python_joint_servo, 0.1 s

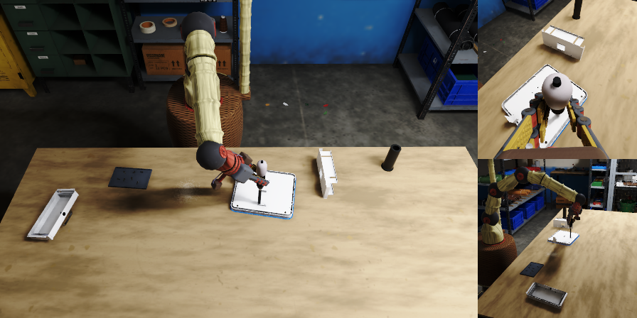R joints -8 20 32 66 36 82 -127, 602 241 925, -33 53 -78, 84 55 2, 29. Torso joints 52. Base. Camera 1373 171 1893, -66 0 -75, 0 100 0
arm.servo_j([-0.138, 0.349, 0.555, 1.145, 0.622, 1.433, -2.215])
arm.gripper.move(0.029)
torso.move(0.052)
base.move(0.000, 0.000, 0.000)

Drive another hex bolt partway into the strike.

arm.servo_j([-0.139, 0.338, 0.548, 1.146, 0.619, 1.443, -2.206])
arm.gripper.move(0.000)
